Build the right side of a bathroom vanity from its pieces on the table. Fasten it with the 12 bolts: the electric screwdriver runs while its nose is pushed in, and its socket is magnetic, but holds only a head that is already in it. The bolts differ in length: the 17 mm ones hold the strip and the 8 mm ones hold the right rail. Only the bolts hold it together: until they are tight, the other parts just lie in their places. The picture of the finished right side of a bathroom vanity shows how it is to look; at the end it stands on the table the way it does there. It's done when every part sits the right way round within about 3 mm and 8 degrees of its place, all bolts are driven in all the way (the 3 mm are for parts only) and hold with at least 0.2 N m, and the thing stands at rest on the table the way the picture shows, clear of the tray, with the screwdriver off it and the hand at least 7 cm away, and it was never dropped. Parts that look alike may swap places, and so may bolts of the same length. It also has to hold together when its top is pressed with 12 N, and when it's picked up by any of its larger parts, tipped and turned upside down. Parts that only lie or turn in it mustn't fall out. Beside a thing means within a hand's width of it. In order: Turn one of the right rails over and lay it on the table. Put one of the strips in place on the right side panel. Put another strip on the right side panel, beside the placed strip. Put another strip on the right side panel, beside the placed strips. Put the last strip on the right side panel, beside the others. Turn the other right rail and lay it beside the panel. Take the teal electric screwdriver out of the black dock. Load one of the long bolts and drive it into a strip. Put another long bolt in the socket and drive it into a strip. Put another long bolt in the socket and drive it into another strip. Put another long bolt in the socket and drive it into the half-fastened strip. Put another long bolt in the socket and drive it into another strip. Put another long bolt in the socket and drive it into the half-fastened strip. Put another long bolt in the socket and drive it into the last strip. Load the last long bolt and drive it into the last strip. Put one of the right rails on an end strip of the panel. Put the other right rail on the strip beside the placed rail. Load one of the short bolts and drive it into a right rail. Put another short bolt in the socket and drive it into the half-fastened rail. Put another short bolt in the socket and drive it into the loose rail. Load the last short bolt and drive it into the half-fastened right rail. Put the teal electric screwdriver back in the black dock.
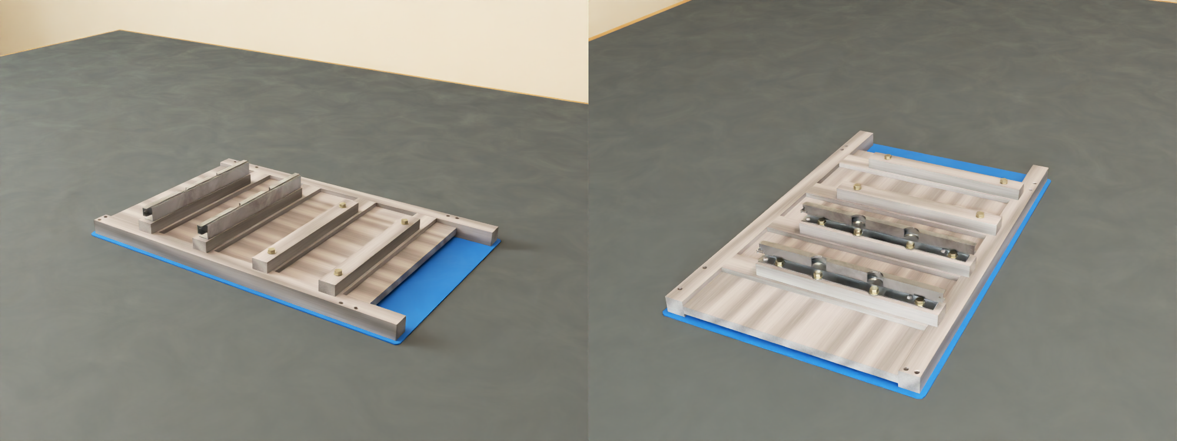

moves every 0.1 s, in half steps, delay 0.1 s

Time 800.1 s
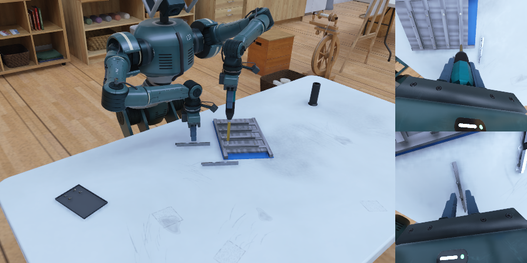C530 R498697569503600502512502401022e433632529 L531654562501600500483500401033e565590629

R498510501
hold
hold
hold
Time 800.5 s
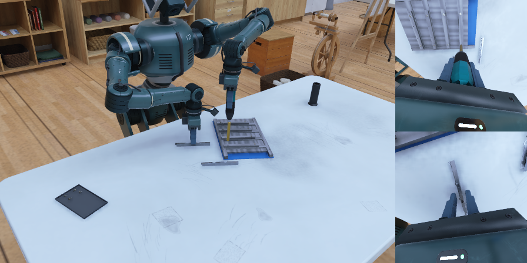C530 R498700569500600500510500401022e435634529 L531654562501600500483500401033e565590629

hold
hold
hold
hold
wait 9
